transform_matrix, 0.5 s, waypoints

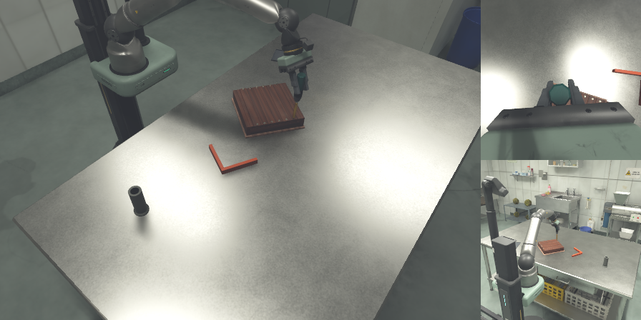R 780 181 191, 47 -13 -88, -24 -97 1, 28. Base. Camera 1252 -703 933, -42 51 -75, 76 64 0
matrix: 0.851 -0.244 0.465 0.780 -0.207 -0.970 -0.129 0.181 0.483 0.013 -0.876 0.191; gripper: 0.028
base: 0.000 0.000 0.000

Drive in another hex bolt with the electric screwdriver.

matrix: 0.846 -0.244 0.473 0.779 -0.211 -0.970 -0.123 0.180 0.489 0.004 -0.872 0.186; gripper: 0.000
